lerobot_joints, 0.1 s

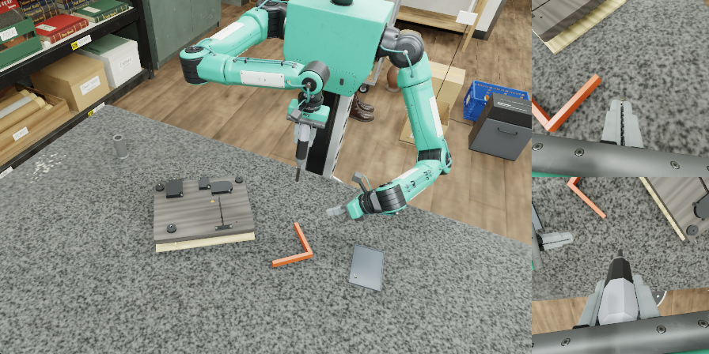R joints 87 11 -80 103 88 -100 86, 486 56 1058, 0 0 -100, 9 -100 0, 32. L joints 16 33 -17 101 80 -86 94, 526 195 842, 0 -73 -68, -93 25 -27, 2. Torso joints 663. Base. Camera 1359 272 1751, -67 -25 -69, -40 91 6
{"right_j1.pos": 86.5, "right_j2.pos": 11.4, "right_j3.pos": -79.5, "right_j4.pos": 102.7, "right_j5.pos": 88.2, "right_j6.pos": -100.2, "right_j7.pos": 85.7, "right_grip.pos": 29, "left_j1.pos": 16.1, "left_j2.pos": 33.2, "left_j3.pos": -16.9, "left_j4.pos": 101.3, "left_j5.pos": 80.3, "left_j6.pos": -85.7, "left_j7.pos": 93.7, "left_grip.pos": 1, "t1.pos": 662.9, "forward.pos": 0.0, "left.pos": 0.0, "turn_left.pos": 0.0}

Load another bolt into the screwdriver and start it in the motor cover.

{"right_j1.pos": 86.6, "right_j2.pos": 11.4, "right_j3.pos": -79.4, "right_j4.pos": 102.7, "right_j5.pos": 88.3, "right_j6.pos": -100.2, "right_j7.pos": 85.8, "right_grip.pos": 20, "left_j1.pos": 10.4, "left_j2.pos": 26.7, "left_j3.pos": -13.7, "left_j4.pos": 101.8, "left_j5.pos": 87.9, "left_j6.pos": -81.6, "left_j7.pos": 100.3, "left_grip.pos": 0, "t1.pos": 663.1, "forward.pos": 0.0, "left.pos": 0.1, "turn_left.pos": 0.0}
